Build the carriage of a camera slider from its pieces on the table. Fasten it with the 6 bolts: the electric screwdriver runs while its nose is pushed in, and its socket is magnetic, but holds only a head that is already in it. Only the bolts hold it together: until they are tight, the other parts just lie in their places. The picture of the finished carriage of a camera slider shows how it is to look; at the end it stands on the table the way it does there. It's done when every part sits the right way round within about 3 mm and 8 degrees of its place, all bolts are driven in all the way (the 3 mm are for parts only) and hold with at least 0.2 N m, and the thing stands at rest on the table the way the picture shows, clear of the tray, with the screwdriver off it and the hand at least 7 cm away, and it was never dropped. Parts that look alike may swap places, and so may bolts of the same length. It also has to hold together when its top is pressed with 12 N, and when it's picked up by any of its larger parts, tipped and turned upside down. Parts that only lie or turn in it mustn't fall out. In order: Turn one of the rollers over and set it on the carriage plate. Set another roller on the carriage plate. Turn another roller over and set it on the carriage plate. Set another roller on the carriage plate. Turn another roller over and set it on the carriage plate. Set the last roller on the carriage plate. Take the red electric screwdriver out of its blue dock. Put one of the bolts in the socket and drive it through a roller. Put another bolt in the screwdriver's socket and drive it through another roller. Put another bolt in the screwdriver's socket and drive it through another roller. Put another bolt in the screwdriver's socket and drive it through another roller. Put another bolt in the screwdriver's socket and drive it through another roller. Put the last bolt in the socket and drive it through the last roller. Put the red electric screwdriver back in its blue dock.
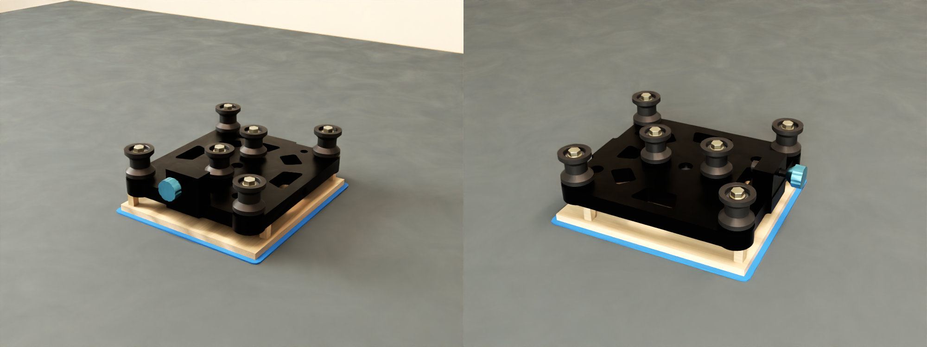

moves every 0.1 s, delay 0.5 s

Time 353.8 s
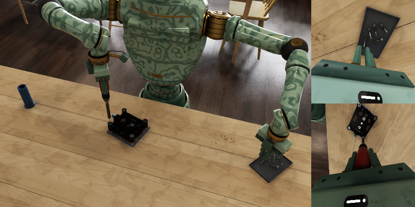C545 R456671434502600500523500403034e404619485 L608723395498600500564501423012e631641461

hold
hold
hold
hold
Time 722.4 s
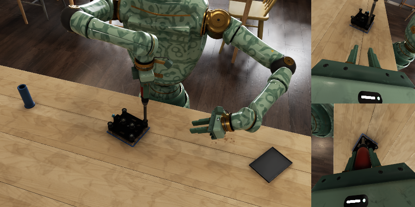C545 R493680439501600500524500403034e429620471 L539709420418551525529500596030e628662462

R500503501
hold
R500503500
R499503500
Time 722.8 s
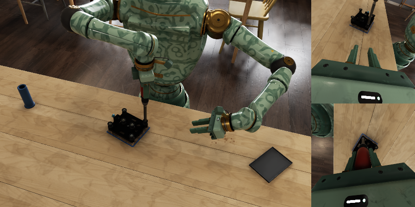C545 R493680439501600500523500403034e429620471 L539709420418551525529500596030e628662462

hold
R500503500
R500503500
hold
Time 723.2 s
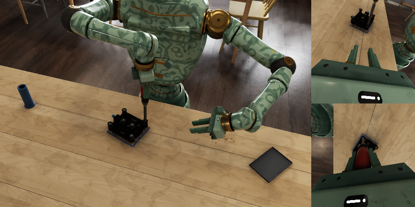C545 R493680439501600500524500403034e429620471 L539709420418551525529500596030e628662462

R500503501
R499503501
hold
R499504500
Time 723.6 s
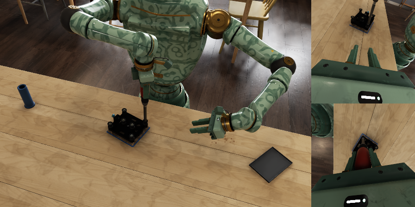C545 R493680439501600500524500403034e429620471 L539709420418551525529500596030e628662462

R500504500
hold
hold
hold
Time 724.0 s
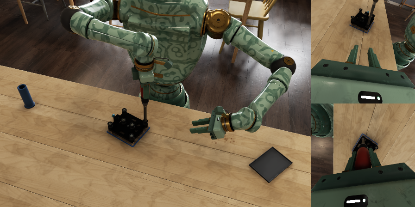C545 R493681439501600500524500403034e429621471 L539709420418551525529500596030e628662462

R500503501
hold
hold
R499503500
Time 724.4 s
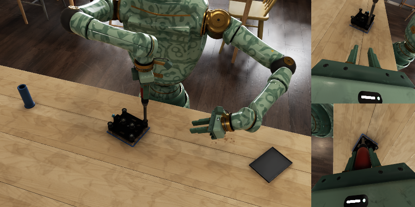C545 R493681439501600500524500403034e429621471 L539709420418551525529500596030e628662462

hold
hold
R500503501
hold
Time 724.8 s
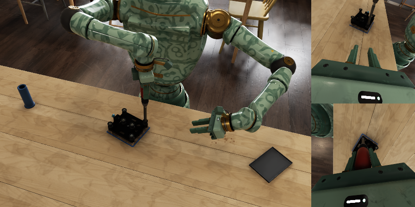C545 R493681439501600500523500403034e429621471 L539709420418551525529500596030e628662462

R500503500
hold
hold
hold
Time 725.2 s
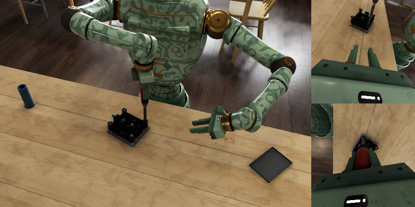C545 R493681439502600500524500403034e428621471 L539709420418551525529500596030e628662462

hold
hold
hold
hold
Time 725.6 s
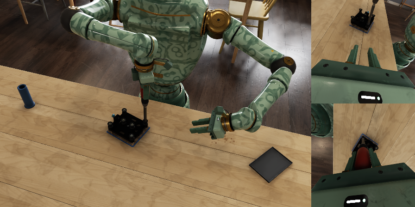C545 R493681439501600500524500403034e429621471 L539709420418551525529500596030e628662462

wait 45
R500500501
R500496501
R500490500
R500484500
R493477502500501500500
R482474506500503500500
R470478509500505500500
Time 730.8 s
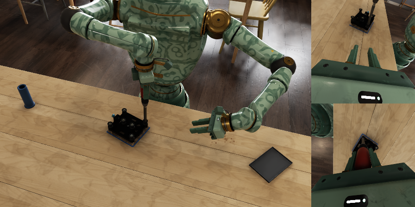C545 R493681439501600500524500403034e429621471 L539709420418551525529500596030e628662462

R460486511500507500500
R455492512500508500500
R453493513500508500500
R453492513500508501500
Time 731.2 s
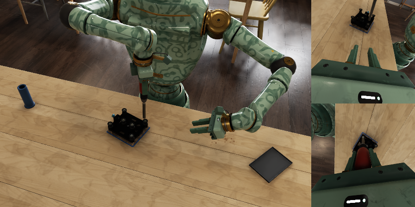C545 R491674439501600500522500403034e428617472 L539709420418551525529500596030e628662462

R452491513501508501500
R451491513501508501500
R451491514500508500500
R452491514500508500500
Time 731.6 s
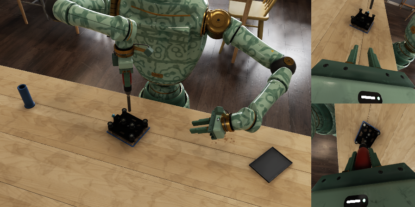C545 R474669443502600500512500401034e414614480 L539709420418551525529500596030e628662462

R452492514500508501500
R453492514501508501500
R453493513501508500500
R453492513500508500500
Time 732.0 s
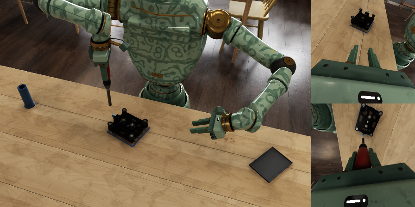C545 R454666448501600500501500400034e400613492 L539709420418551525529500596030e628662462

R451492513500508501500
R451491513500508501500
R451491513500508501500
R451491513500509501500
